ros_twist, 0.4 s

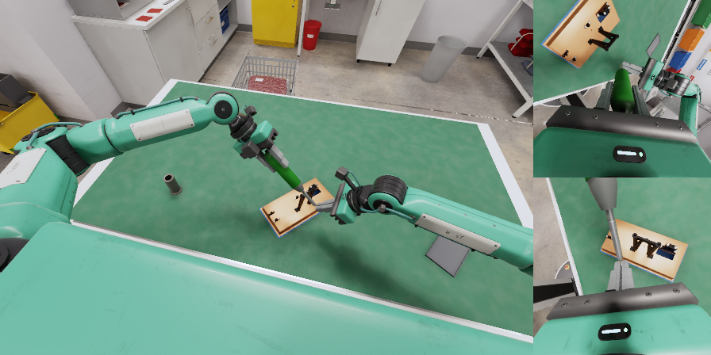R 469 -72 163, 12 59 -80, 98 -21 0, 2. L 498 73 295, -11 -69 -71, 0 -72 70, 33. Base. Camera 126 17 772, 56 13 -82, 23 -97 0

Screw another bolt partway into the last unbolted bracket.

right_twist: {linear: {x: 0.001, y: 0.008, z: 0.010}, angular: {x: 0.00, y: 0.00, z: 0.00}}
right_gripper: {position: 0.000}
left_twist: {linear: {x: 0.000, y: 0.000, z: 0.000}, angular: {x: 0.00, y: 0.00, z: 0.00}}
left_gripper: {position: 0.023}
cmd_vel: {linear: {x: 0.000, y: 0.000}, angular: {z: 0.000}}
